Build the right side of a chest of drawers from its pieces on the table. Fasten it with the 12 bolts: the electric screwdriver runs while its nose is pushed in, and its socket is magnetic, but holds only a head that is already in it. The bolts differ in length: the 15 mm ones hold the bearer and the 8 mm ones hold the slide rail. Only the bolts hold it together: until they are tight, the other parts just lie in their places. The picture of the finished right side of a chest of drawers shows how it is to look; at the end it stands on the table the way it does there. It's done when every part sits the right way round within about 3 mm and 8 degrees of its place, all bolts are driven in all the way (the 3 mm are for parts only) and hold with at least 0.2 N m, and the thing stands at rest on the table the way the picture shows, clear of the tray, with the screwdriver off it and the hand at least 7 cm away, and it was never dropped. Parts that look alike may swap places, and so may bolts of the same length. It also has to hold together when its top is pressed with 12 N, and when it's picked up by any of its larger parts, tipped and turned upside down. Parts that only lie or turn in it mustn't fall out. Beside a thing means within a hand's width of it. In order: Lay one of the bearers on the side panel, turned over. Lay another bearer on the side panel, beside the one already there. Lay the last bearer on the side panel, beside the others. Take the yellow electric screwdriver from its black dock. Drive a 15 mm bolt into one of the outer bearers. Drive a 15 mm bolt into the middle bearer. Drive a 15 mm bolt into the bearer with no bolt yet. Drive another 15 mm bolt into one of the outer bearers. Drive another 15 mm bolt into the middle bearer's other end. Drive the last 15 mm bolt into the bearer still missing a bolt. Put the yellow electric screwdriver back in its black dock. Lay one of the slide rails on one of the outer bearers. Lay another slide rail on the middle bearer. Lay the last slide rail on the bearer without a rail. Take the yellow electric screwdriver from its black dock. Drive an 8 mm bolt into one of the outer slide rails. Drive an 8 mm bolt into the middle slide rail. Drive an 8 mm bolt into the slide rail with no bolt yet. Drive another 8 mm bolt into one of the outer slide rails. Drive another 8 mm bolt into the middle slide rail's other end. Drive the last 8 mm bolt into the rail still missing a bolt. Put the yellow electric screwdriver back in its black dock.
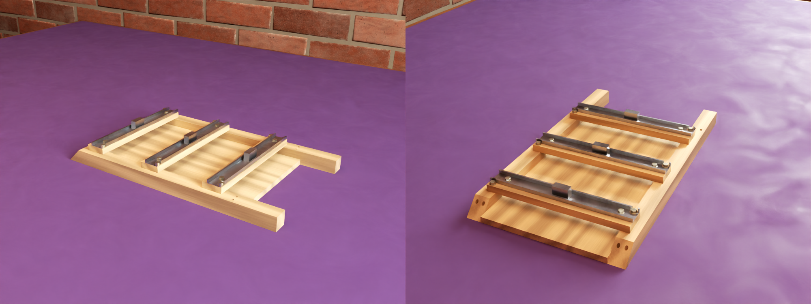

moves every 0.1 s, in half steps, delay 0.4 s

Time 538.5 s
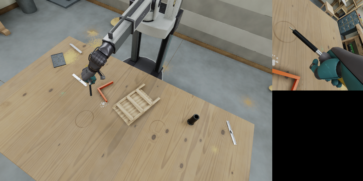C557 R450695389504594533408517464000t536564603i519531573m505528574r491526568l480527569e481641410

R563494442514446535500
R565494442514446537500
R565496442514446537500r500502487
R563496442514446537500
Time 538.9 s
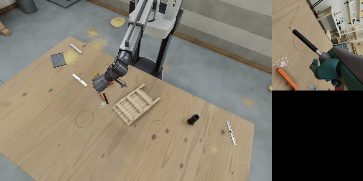C557 R463694376465586538428501431000t536564603i519531573m505528574r492526568l480527569e503647403

R559496444514446539500
R557498447514446539500
R555496449514448539500
R555498451514448539500
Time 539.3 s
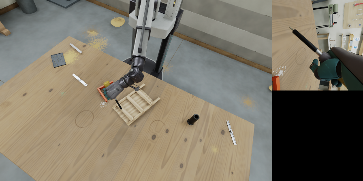C557 R475692363430567526461495408000t536564603i519531573m505528574r492526568l480527569e521654402

R557498450512448539500l502500484
R555502453512450539500
R550506457510456535500
R538512464508464530500r499502487
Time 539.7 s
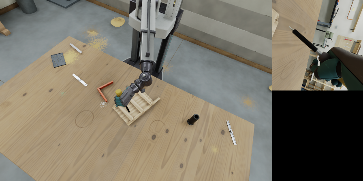C557 R487691351409540501499500400000t536564603i519531573m505528574r492526568l480527569e532662403

R522520473505474522500
R509528483505484512500
R502528494502492504500
R498514498500496500500
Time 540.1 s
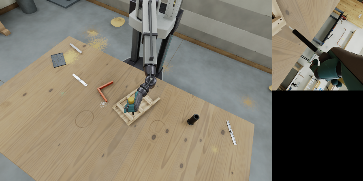C557 R499691341405516473529512405000t536564603i519531573m505528574r492526568l480527569e537670404

hold
hold
Rr500501487
hold
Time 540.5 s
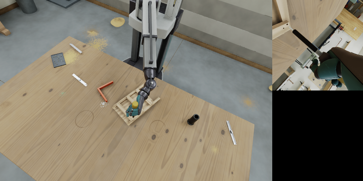C557 R501696338407510466535516408000t536564603i519531573m505528574r491526568l480527569e537676404

Rl503501484
R498498500500500498500
hold
hold
hold
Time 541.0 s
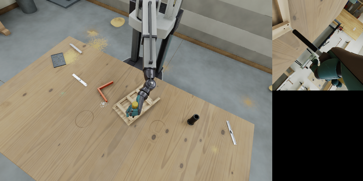C557 R501696338407510466536516408000t536564603i519531573m505528574r492526568l480527568e537676404

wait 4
Rr500502488
Ri500499494
hold
hold
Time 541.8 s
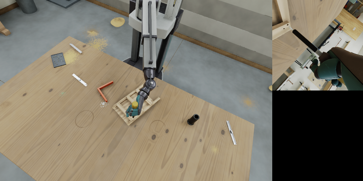C557 R501696338407510465536516408000t536564603i519531573m505528574r492526568l480527569e537676404

hold
hold
Rl502500484
hold
hold
Ri501499495
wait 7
Rl503501485
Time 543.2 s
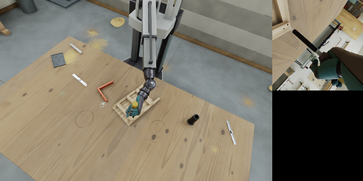C557 R501696338407510466536516408000t536564603i519531573m505528574r492526568l480527568e537676404

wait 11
Rl502500485
hold
hold
Rr499502489
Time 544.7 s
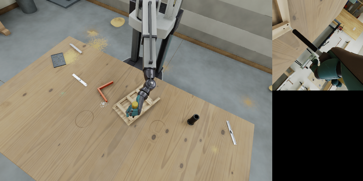C557 R501696338407510466536516408000t536564603i519531573m505528574r492526568l480527569e537676404

hold
hold
Ri501500495
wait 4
Rr500502488l503501485
hold
hold
hold
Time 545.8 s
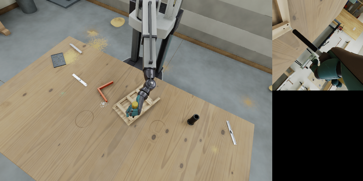C557 R501696338407510466536516408000t536564603i519532573m505528574r491526568l480527569e537676404

Ri501499495
hold
hold
hold
hold
Rl502500485
Ri500499496
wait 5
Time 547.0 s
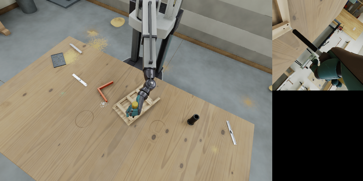C557 R501696338407510466536516408000t536564603i519532574m505528574r492526568l480527569e537676404

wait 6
Ri501498495
hold
Rr500502489l503501485
hold
hold
hold
hold
Ri501499496
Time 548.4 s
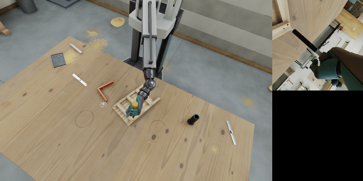C557 R501696338407510466536516408000t536564603i519531574m505528574r492526568l480527569e537676404

hold
Rl502501485
hold
hold
hold
hold
Ri501500495
hold
Rl502500485
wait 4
Rr499502488
Ri500499496
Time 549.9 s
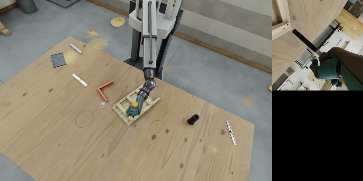C557 R501696338407510466536516408000t536564603i519532573m505528574r492526568l480527569e537676404

hold
hold
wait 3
R498500502r500502488
hold
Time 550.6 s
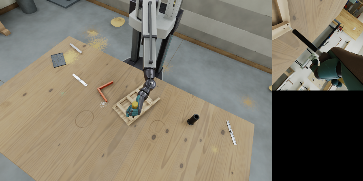C557 R501696338407510465536516408000t536564603i519532574m505528574r491526568l480527569e537676404

R500500502
hold
hold
R498500500
Rl503501485
R498500500
R498500500i501499495
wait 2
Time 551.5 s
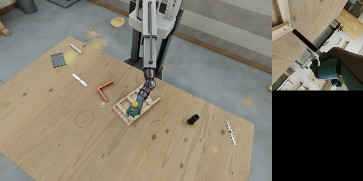C557 R501696338407510465536516408000t536564603i519532574m505528574r492526568l480527569e537676404

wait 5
Rl502500485
hold
hold
hold
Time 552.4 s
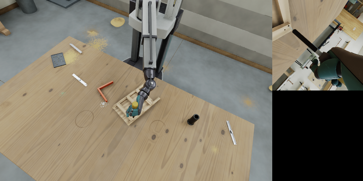C557 R501696338407510466536516408000t536564603i519532573m505528574r492526568l480528569e537676404

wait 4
Rl502500484
hold
hold
hold
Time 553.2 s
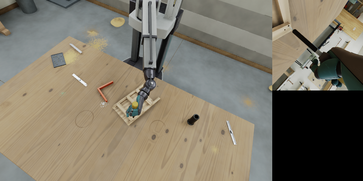C557 R501696338407510466536516408000t536564603i519532573m505528574r492526568l480527569e537676404

hold
hold
hold
Rl503500484
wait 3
Ri501498496
hold
hold
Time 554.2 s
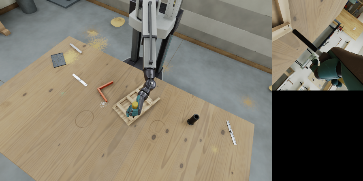C557 R501696338407510466536516408000t536564603i519531573m505528574r492526568l480527569e537676404

hold
hold
Ri501499495
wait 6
Ri500500496
hold
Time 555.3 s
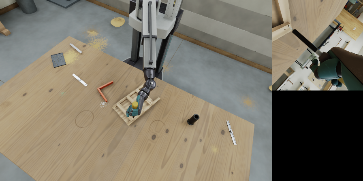C557 R501696338407510466536516408000t536564603i519531574m505528574r492526568l480527568e537676404

hold
hold
hold
hold
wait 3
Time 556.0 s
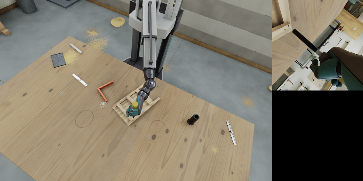C557 R501696338407510466536516408000t536564603i519532574m505528574r492526568l480527568e537676404

hold
Ri501499496
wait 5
Rl503501485
hold
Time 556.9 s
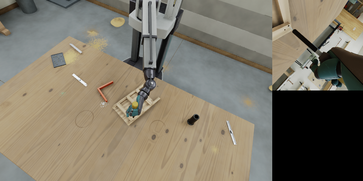C557 R501696338407510466536516408000t536564603i519531574m505528574r492526568l480527568e537676404

hold
hold
Rl502500485
hold
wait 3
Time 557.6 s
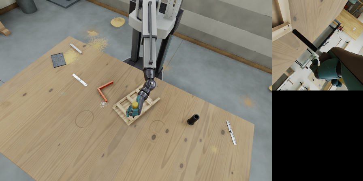C557 R501696338407510466536516408000t536564603i519531574m505528574r492526568l480527569e537676404

hold
hold
hold
hold
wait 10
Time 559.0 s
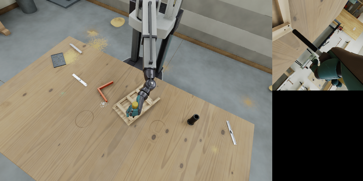C557 R501696338407510466536516408000t536564603i519531574m505528574r492526568l480527569e537676404

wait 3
R498500500
R498502500
hold
R500502502
R500504502
R498504500
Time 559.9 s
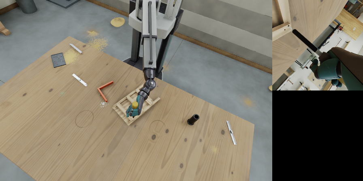C557 R501697338407510465536516408000t536564603i519531574m505528574r492526568l480527569e537676404

R498498500
hold
hold
hold
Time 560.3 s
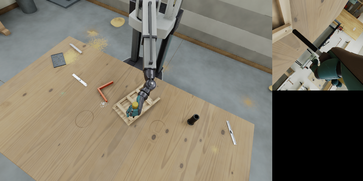C557 R501697338407510466536515408000t536564603i519531574m505528574r492526568l480527569e537677404

Rr500501488
hold
hold
hold
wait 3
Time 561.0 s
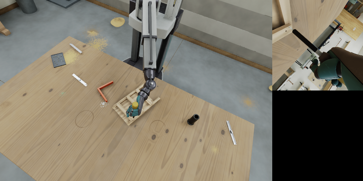C557 R501697338407510466536516408000t536564603i519531574m505528574r492526568l480527569e537677404

hold
hold
hold
hold
Rr500502488
hold
hold
hold
hold
Rl503501484
hold
Ri501499495
hold
hold
hold
hold
Rl502500485
hold
hold
hold
hold
Rr499502488
hold
hold
hold
hold
hold
hold
hold
hold
hold
hold
Rr500502489
hold
hold
hold
hold
hold
Ri500499496
hold
hold
hold
hold
Rl503501485
Ri501499496
hold
hold
hold
hold
hold
hold
hold
Rl502500485
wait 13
R498498500
R498496500
R498496498
R498498498
hold
R500500500
hold
R498500502
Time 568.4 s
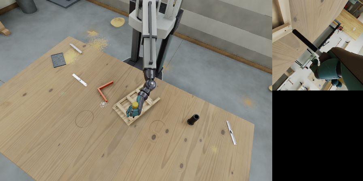C557 R501697338407510466536516408000t536564603i519531574m505528574r492526568l480527569e537677404

hold
hold
hold
R498500500
hold
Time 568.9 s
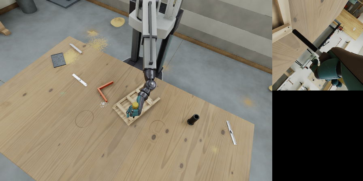C557 R501697338407510466536516408000t536564603i519531574m505528574r492526568l480527569e537677404

R498502500
R498504500
R498498500
R498498500r500502488
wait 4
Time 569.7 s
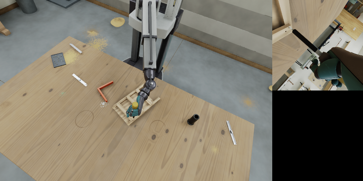C557 R501697338407510466536516408000t536564603i519531574m505528574r492526568l480527569e537677404

hold
hold
Rl503501484
hold
hold
hold
hold
hold
hold
hold
Rl502500485
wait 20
Rl503501485
Rr499502489
hold
hold
hold
hold
hold
hold
hold
Rl502500485
hold
hold
Rr500502488
hold
hold
hold
hold
hold
hold
hold
hold
hold
hold
hold
hold
hold
Ri501500495
hold
hold
hold
hold
Rl503501484
Ri501499496
hold
hold
hold
R496496500
hold
Rr500501488
R498500500
hold
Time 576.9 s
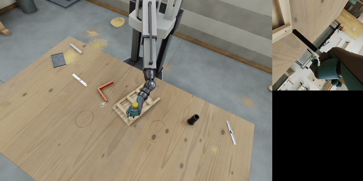C557 R501697338407510465536516408000t536564603i519532573m505528574r492526568l480527569e537677404

R498500500l502500485
hold
R498500502
R496500502
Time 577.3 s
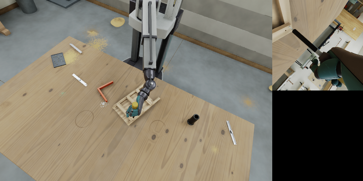C557 R501697338407510466536516408000t536564603i519532573m505528574r492526568l480527569e537677404

hold
R498500500i501498496
hold
R500502500
R500504500
R498498500i500499495r500502489
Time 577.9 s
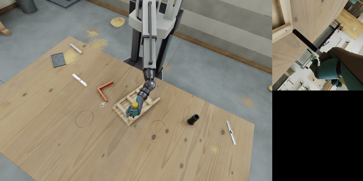C557 R501697338407510466536515408000t536564603i519531574m505528574r492526568l480527569e537677404

hold
hold
hold
hold
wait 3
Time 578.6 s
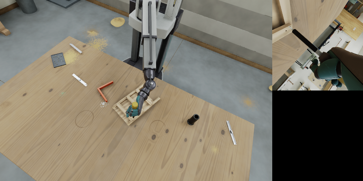C557 R501697338407510466536516408000t536564603i519531573m505528574r492526568l480527569e537677404

hold
hold
hold
hold
Ri501500496
hold
hold
Rl503501484
hold
hold
hold
hold
hold
Ri501499496
hold
hold
Rl502500485
Rr499502489
hold
hold
hold
hold
hold
hold
hold
hold
hold
Rr500502489
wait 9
Ri500498496
hold
Rr500502488
hold
hold
hold
Ri501499495
hold
hold
hold
hold
Ri501500496
hold
hold
hold
hold
hold
Rl503501484
hold
hold
hold
hold
hold
hold
hold
Rl502500485
Ri500499496
hold
hold
hold
Rr499502488
R498498500t498502498i501499496
R498492500
R498486500t497503498
Rt498502499
hold
R500498500t499501500
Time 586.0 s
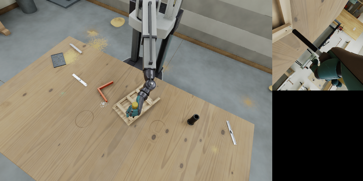C557 R501697338407510466536516408000t536564602i519532573m505528574r491526568l480527569e537677404

hold
Rt499502500
Rt499501500
Rr500502488
